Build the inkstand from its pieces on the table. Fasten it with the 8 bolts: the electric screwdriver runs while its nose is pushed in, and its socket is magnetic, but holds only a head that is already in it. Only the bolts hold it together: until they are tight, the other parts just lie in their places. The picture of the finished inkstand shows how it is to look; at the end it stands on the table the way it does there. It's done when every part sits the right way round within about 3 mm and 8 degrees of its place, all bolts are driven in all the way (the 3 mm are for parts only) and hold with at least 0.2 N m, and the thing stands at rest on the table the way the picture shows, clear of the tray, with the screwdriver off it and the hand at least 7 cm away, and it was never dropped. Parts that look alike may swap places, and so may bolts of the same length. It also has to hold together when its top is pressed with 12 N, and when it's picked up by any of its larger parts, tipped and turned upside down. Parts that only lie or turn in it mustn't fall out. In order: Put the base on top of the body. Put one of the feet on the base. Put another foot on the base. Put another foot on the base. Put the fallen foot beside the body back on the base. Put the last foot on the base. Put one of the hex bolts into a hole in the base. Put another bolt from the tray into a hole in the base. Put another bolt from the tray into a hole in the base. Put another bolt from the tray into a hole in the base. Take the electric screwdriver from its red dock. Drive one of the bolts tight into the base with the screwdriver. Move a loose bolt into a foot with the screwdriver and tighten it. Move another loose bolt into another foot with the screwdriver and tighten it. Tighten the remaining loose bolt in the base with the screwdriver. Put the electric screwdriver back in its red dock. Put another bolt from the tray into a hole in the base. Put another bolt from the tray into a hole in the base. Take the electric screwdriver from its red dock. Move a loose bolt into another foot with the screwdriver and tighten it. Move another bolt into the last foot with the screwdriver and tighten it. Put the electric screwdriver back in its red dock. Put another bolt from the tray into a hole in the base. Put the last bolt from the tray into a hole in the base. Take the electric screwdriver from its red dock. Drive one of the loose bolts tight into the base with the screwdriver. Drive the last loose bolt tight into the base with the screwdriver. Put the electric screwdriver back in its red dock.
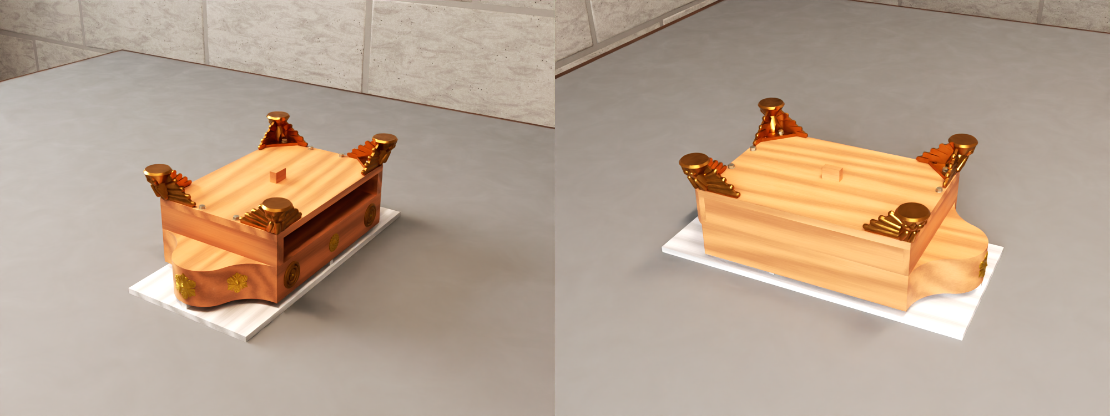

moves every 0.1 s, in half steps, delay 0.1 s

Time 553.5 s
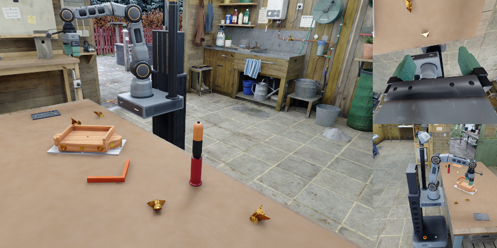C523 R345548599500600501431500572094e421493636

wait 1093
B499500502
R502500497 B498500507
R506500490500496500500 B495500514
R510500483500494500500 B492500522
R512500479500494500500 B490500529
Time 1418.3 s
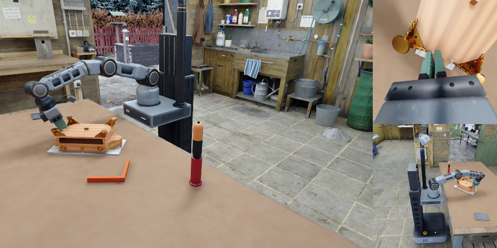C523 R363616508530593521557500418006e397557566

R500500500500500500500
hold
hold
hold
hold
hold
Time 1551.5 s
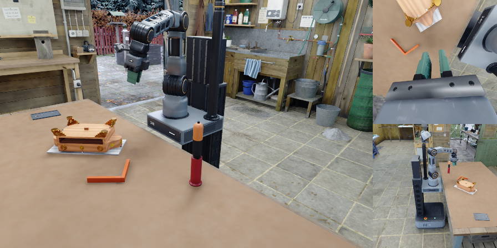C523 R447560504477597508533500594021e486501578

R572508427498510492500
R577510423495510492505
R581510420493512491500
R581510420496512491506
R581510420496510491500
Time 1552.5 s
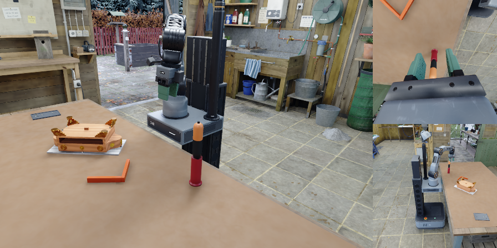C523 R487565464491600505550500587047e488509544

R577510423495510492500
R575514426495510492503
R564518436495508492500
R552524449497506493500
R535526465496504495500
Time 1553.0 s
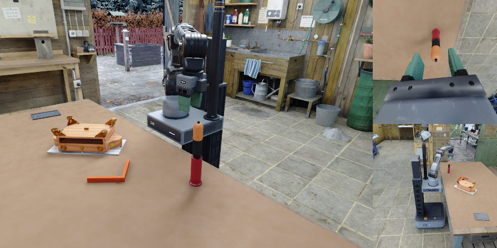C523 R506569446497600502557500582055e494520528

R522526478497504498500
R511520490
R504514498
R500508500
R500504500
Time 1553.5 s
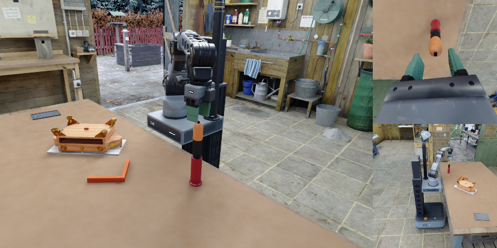C523 R510574442499600501559500580055e495523525

hold
hold
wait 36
R500502500501500498503
R500508500
R501520498498500499492
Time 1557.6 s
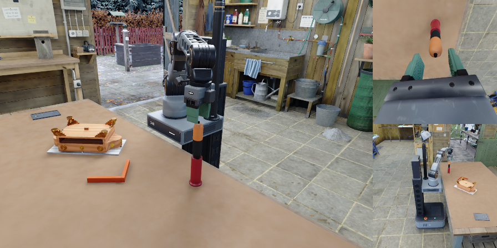C523 R510575442499600501559500581055e495523525

R503530499498500499500
R504538500500500500486
R503544499
R503544499500500500487
R500540500
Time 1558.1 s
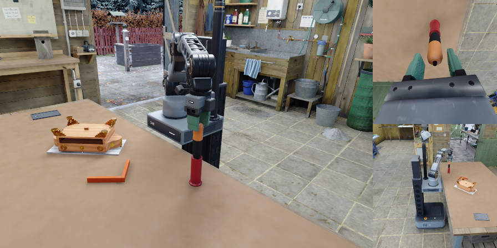C523 R511584441500600501559500581043e496524524

R500534500
R499524502
R500514500
hold
hold
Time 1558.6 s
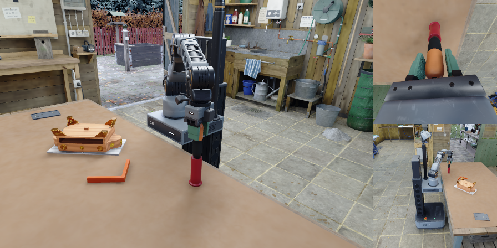C523 R511590441500600500559500581043e496524523

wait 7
R499502502
R499504502
R500504500
R500504500
hold
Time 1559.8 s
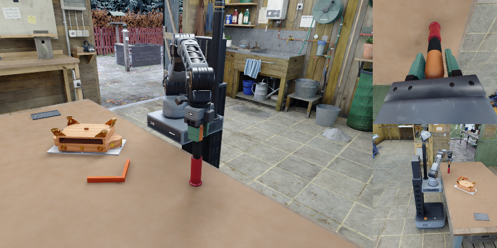C523 R511591441500600500559500581043e496524523

hold
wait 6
R498500499500500500477
hold
R500500500
hold
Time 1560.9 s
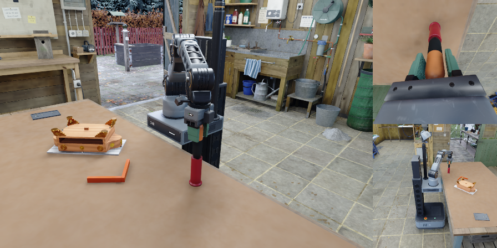C523 R511591441500600500559500581043e496525523

hold
hold
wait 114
R500496500
R500488500
R500474500
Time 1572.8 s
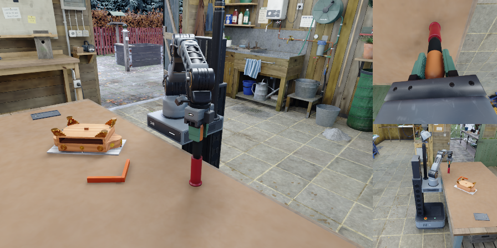C523 R511591441500600501559500581034e496524523

R500456500
R500438500
R498422499
R498412499
R500410500
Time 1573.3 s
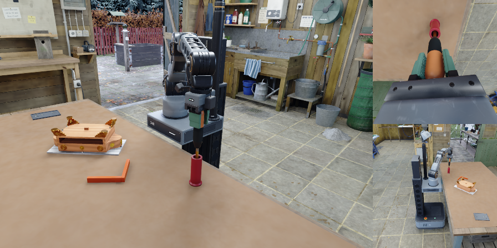C523 R511575441500600500559500581034e496523525

R494416506500502500500
R483428513500506500500
R465442523500510500500
R450458533500514500500
R434474547500520500500
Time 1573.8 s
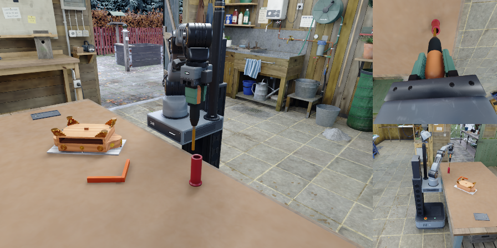C523 R505558445500600500565500576034e493519529

R421490558500524500500
R412500564500528500500
R409502566502528501500
R410504567502528501500
R410504567502528501500
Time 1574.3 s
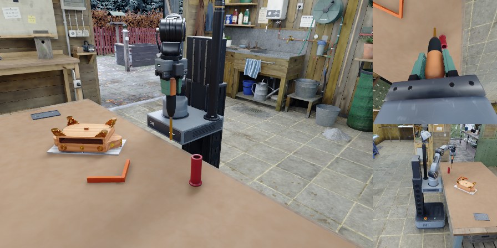C523 R483558461500600500581500559034e485508546

R411504566500528500500
R411504563500528500500
R410504565502528501500
R409502566502528501500
R410502565500528500500
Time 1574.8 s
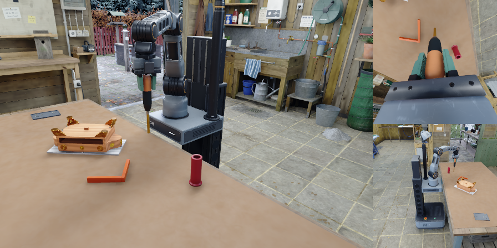C523 R459560478500600501593499537034e481504560

R410502565499528502500
R410504565501528503500
R409502566502528501500
R409502566502528501500
R410504565500528500500
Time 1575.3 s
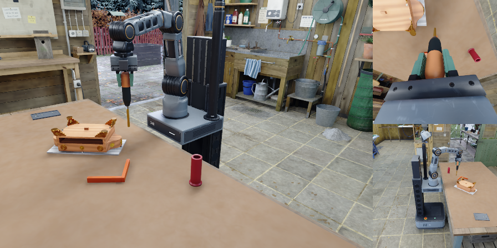C523 R436561495500600501599500512034e479502568

R413506562500526500500
R419508556502524501500
R434510547502520501500
R450514537502516501500
R467516524500510500500
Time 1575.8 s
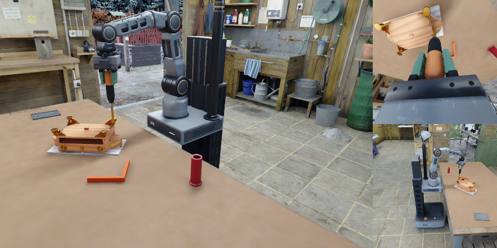C523 R418564509501600501600499492034e476502569

R483518513500506500500
R492514505
R497508501
R498504499
hold
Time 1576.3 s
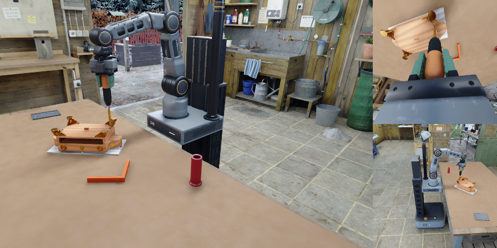C523 R415568511501600501599499489034e475503568

hold
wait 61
R498502499
R498506496
R498508496
R499506497
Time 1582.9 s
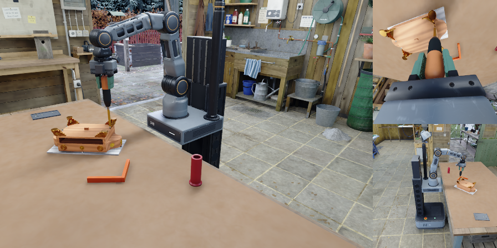C523 R415569510501600501599499489034e475503568

R500504500
R500502500
hold
R500502500
hold
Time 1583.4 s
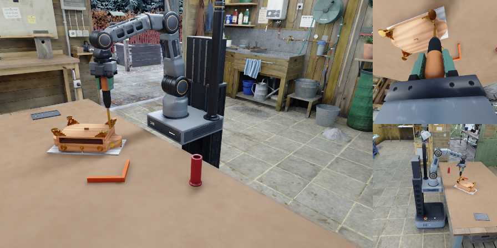C523 R415570510501600501599499489034e474503567

hold
hold
hold
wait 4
R500504500
R500506500
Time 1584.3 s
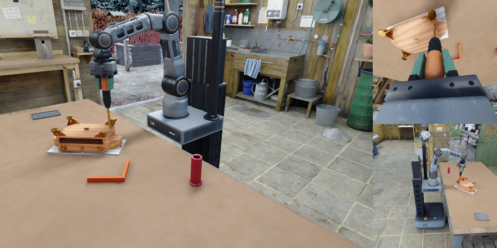C523 R415570510501600501599500489034e474503567

R500506500
R500506500
R500508500
hold
hold
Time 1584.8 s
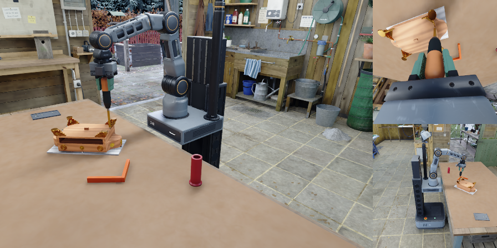C523 R415570510500600500599500489034e474503567

R500506500
R500506500
hold
R500508500
hold
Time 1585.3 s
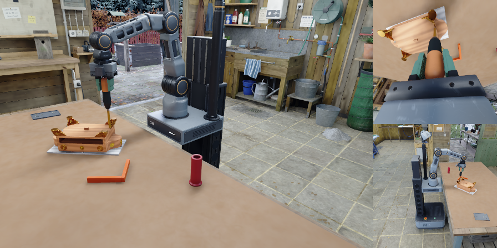C523 R415571510500600501599500489034e474503567

hold
hold
R500508500
hold
hold
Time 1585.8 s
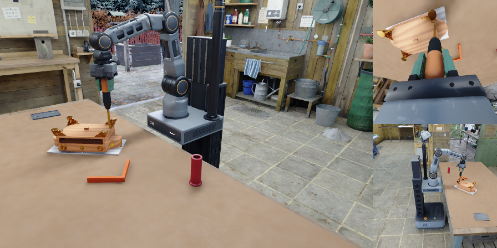C523 R415571510500600501599500489034e474503567

hold
hold
R500508500
hold
hold
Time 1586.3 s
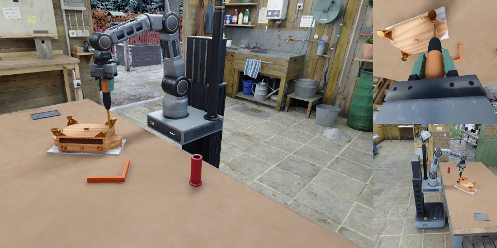C523 R415572510500600501599500489034e474503567

hold
R500508500
hold
hold
hold
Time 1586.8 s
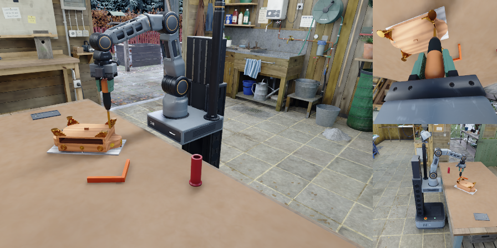C523 R415572510500600501599500489034e474503567

hold
R500508500
hold
hold
hold
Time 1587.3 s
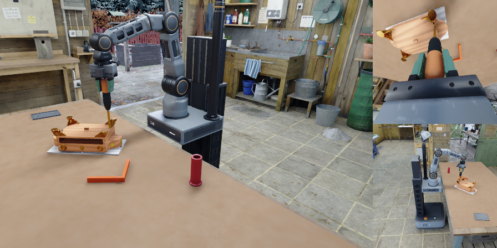C523 R415572510500600501599500489034e474503567

hold
R500508500
hold
hold
hold
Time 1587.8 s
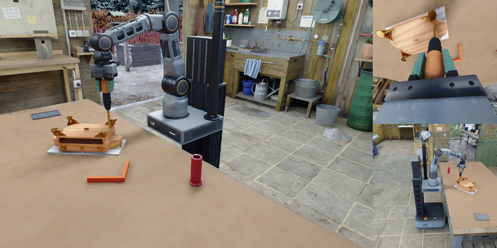C523 R415572510500600501599500489034e474503567

R500508500
hold
hold
hold
R500508500
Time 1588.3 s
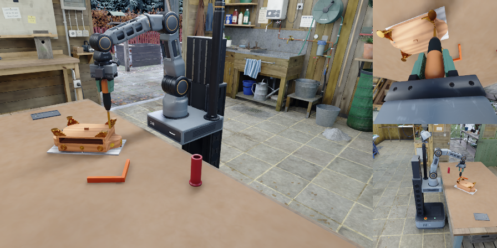C523 R415572510500600501599500489034e474503567

hold
hold
hold
R500508500
hold
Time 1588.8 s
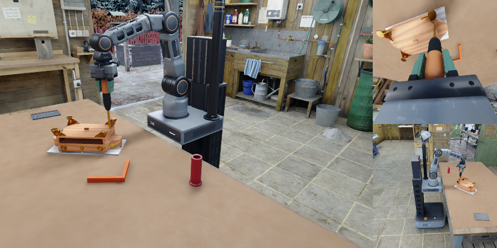C523 R415572510500600501599500489034e474503567

hold
hold
R500508500
hold
hold
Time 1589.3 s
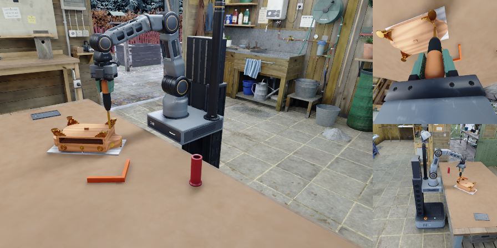C523 R415573510500600501600500490034e474503567

hold
R500508500500502500500
hold
hold
hold
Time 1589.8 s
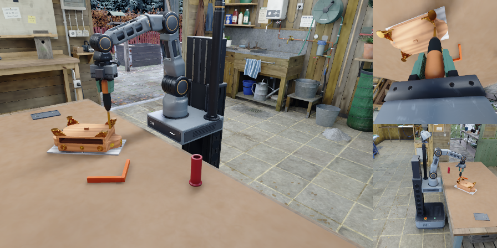C523 R415573510500600500599500489034e474503567

hold
hold
hold
hold
hold
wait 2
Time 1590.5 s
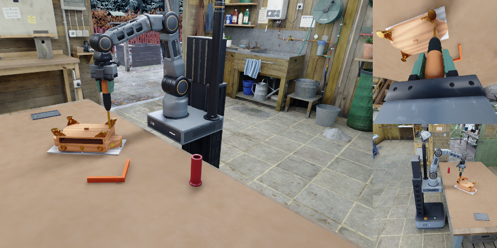C523 R415573510500600500599500489034e474503567

hold
hold
hold
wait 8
R500504500500496500500
R500500500500492500500
